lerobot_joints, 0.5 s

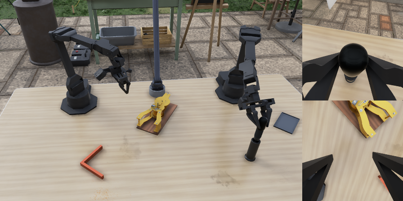R joints 54 -13 107 5 76 -54, 239 -200 209, 3 17 -98, 95 29 8, 65. L joints 20 5 100 -37 36 50, 563 363 207, 74 10 -66, 13 -99 0, 34. Camera 1282 -183 918, -79 9 -60, 11 99 0
{"right_j1.pos": 53.5, "right_j2.pos": -12.6, "right_j3.pos": 107.2, "right_j4.pos": 4.9, "right_j5.pos": 76.5, "right_j6.pos": -54.4, "right_grip.pos": 98, "left_j1.pos": 19.9, "left_j2.pos": 5.0, "left_j3.pos": 100.3, "left_j4.pos": -36.5, "left_j5.pos": 35.6, "left_j6.pos": 50.2, "left_grip.pos": 52}

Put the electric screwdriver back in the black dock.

{"right_j1.pos": 49.3, "right_j2.pos": -12.6, "right_j3.pos": 104.7, "right_j4.pos": 11.1, "right_j5.pos": 77.9, "right_j6.pos": -49.2, "right_grip.pos": 98, "left_j1.pos": 19.9, "left_j2.pos": 5.9, "left_j3.pos": 102.3, "left_j4.pos": -39.3, "left_j5.pos": 33.2, "left_j6.pos": 53.2, "left_grip.pos": 36}
